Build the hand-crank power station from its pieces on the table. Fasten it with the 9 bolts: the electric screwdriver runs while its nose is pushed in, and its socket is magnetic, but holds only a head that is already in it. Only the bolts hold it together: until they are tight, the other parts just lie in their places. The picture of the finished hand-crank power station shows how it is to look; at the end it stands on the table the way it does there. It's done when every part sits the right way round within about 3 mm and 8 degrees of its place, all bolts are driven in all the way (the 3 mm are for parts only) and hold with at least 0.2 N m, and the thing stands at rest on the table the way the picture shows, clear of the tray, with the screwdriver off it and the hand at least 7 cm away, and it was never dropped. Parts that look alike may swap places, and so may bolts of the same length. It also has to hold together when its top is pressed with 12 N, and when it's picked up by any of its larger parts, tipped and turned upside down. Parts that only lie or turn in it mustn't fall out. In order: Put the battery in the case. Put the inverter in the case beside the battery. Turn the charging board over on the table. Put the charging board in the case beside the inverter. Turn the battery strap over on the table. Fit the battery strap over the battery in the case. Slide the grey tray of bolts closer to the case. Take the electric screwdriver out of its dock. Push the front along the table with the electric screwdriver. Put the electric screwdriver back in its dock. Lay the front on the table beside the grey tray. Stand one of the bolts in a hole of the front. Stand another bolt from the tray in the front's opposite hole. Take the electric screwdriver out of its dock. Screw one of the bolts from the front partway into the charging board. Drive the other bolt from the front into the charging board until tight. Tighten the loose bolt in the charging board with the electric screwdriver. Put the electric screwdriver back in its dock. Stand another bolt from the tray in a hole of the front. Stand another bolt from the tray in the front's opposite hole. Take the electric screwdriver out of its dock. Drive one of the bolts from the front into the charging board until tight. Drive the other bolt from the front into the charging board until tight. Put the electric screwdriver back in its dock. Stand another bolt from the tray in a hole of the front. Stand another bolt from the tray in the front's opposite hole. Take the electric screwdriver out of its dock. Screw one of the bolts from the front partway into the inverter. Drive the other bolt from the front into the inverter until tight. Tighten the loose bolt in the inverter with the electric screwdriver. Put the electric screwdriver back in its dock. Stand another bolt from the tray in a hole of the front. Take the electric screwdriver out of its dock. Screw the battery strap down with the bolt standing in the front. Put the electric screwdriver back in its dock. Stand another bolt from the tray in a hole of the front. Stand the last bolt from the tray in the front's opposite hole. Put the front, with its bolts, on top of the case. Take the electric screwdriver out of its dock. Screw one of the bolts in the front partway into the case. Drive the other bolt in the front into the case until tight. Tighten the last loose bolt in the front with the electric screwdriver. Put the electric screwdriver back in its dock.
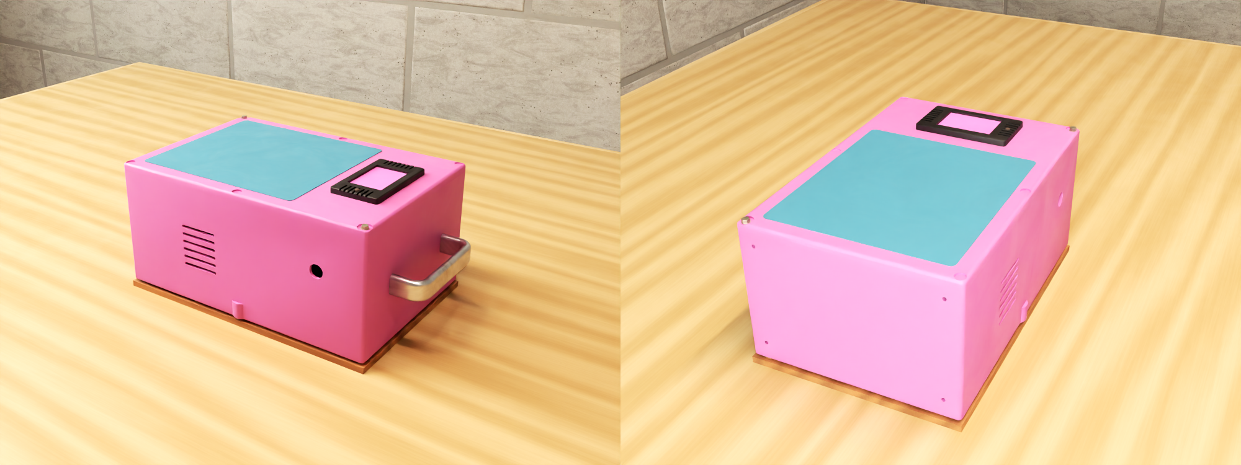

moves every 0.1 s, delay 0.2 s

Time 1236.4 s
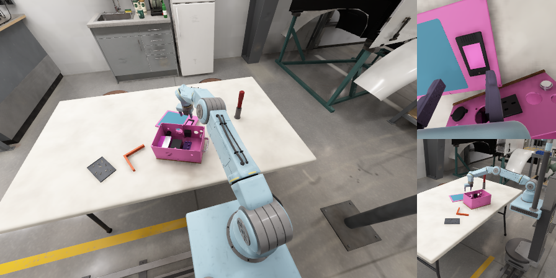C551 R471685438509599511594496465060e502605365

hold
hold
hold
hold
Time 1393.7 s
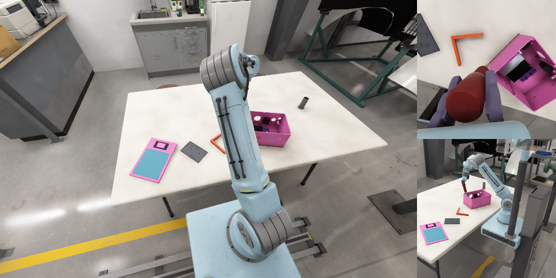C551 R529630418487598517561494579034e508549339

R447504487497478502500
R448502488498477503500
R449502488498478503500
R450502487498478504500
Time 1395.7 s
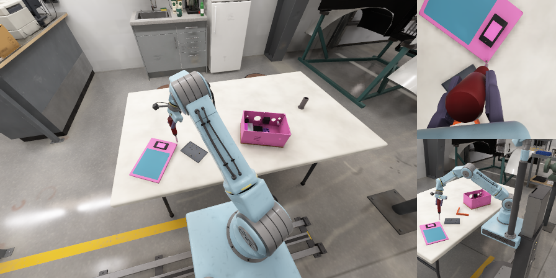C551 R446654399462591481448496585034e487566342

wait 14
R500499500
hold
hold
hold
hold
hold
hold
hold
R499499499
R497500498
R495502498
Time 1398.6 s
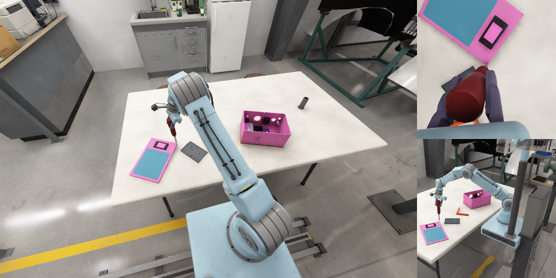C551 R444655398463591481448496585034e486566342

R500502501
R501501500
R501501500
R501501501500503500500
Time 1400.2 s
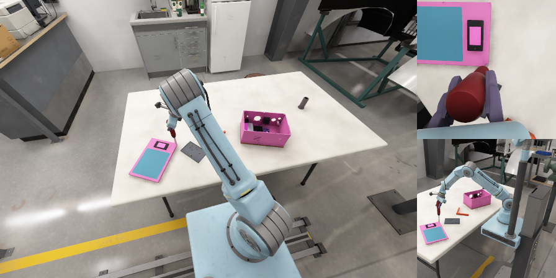C551 R446657401457589511514495599034e482560333

R504499499500518500500
R504500500500515501500
R502500501500508501500
hold
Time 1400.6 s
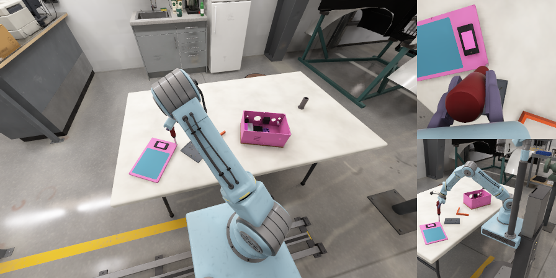C551 R448656401460589521537495593034e479557329

hold
hold
R500498500
R500496500
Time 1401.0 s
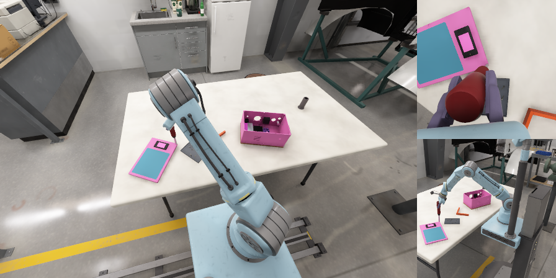C551 R448656401460589523541495591034e479557329

R500494500
R500493500
R500491499
R500490499
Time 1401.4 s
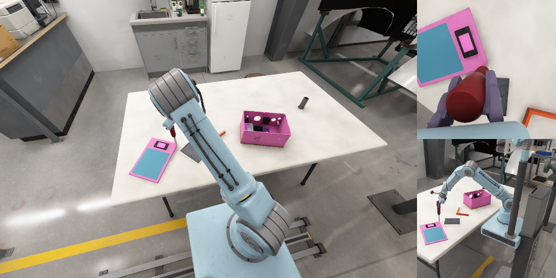C551 R448655401460589523541495591034e479556328

R500489499
R500489499
R503490497
R505493497
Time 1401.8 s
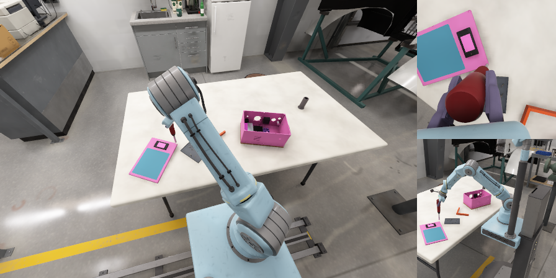C551 R448650400460589523541495591034e480554326

hold
R502499500
hold
hold
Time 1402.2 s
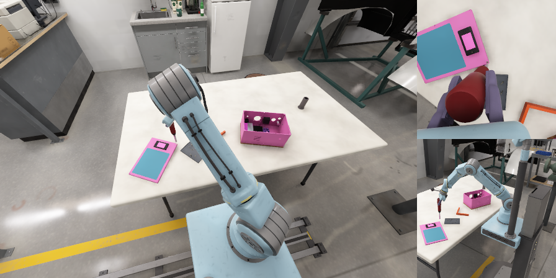C551 R449649400460589523541495591034e481553325

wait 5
R500499500500498499500
R499500500500492498500
R498500500500485497500
R498500500499479496500
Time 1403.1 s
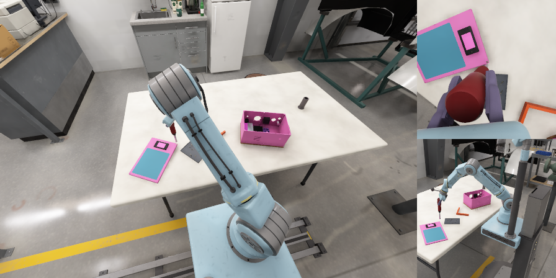C551 R449649400460589521536494593034e481553326

R497500500499475496500
R497501500499473497500
R497501500498473498500
R497500500498473499500
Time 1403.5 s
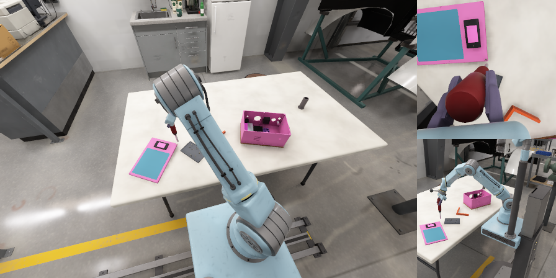C551 R448649400461592506501494600034e483556331

R497500500499472501500
R498501500499474502500
R499504500499478502500
R499507500499485502500
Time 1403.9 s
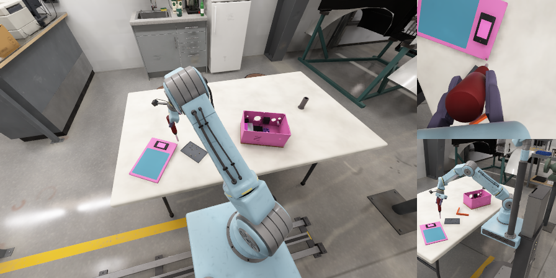C551 R447650400462592490466496594034e487561339

R499508499499491501500
R499504500
hold
hold
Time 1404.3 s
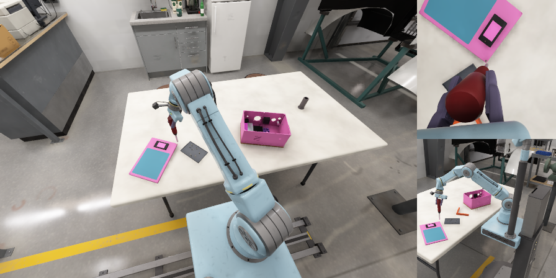C551 R446653399463591481448496585034e488565343

hold
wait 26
R499500498
R497502497
R495503496
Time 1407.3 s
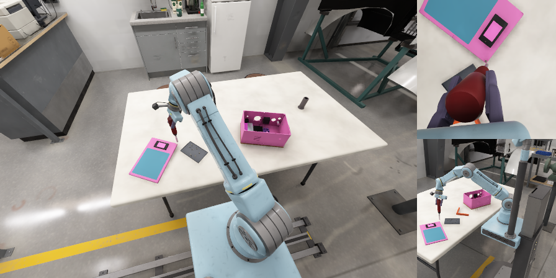C551 R446653399463591481448496585034e488565343

R495504496
R496504497
R498504499
R500503500
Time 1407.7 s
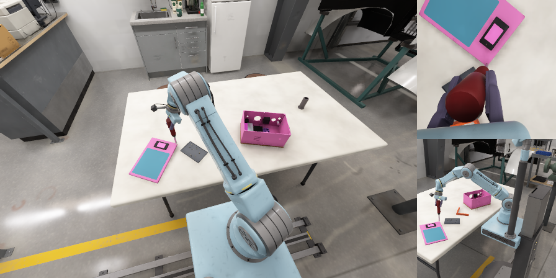C551 R444655398463591481448496585034e487566342

R501502500
R501501499e497502498
hold
R500501501500505500500
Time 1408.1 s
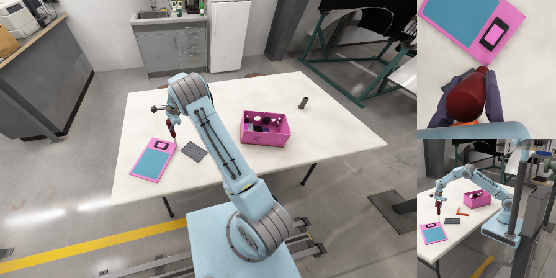C551 R444656398463591481448496585034e486567342

R502500503500513500500
R502500503500518501500
R501499501500519501500
R502500501501518501500
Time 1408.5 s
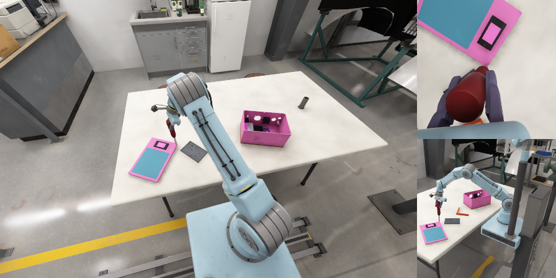C551 R444656399459591489466496594034e485565340

R503500501500518501500
R504499502500519501500
R504499503500519501500
R503499503500518501500
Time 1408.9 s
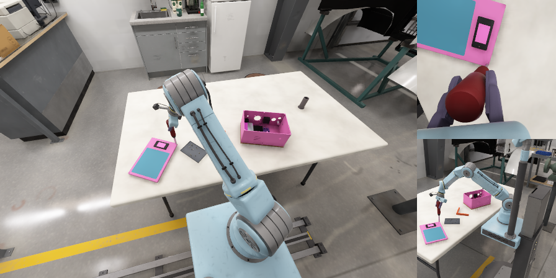C551 R445656399457590500490495599034e484561336

R502499502500518500500
R502499500500518500500
R503499499501518500500
R505499499501518501500
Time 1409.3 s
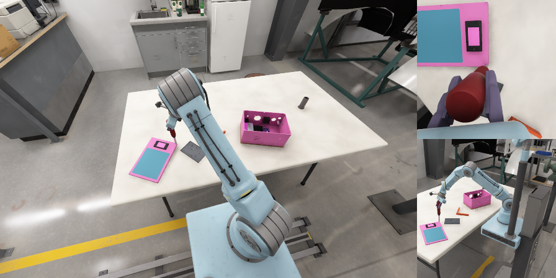C551 R446656400457590512517495598034e482559332

R505499500500518501500
R504499501500513500500
R501500500
R500500500500501499500
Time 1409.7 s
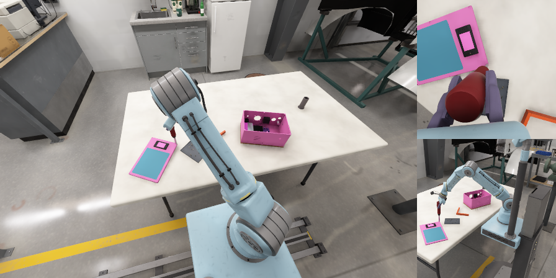C551 R448656400460589523541495591034e480557328

hold
R500498500
R501497500
R501495500500500500500
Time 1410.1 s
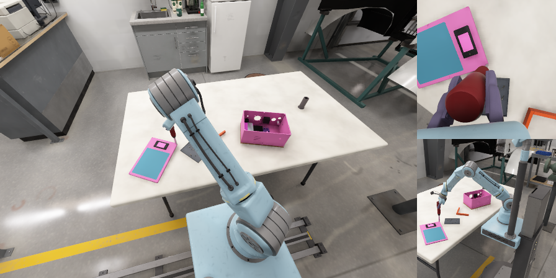C551 R448656400461589523542495591034e479557328

R500494500
R500492500
R500491499
R500489499
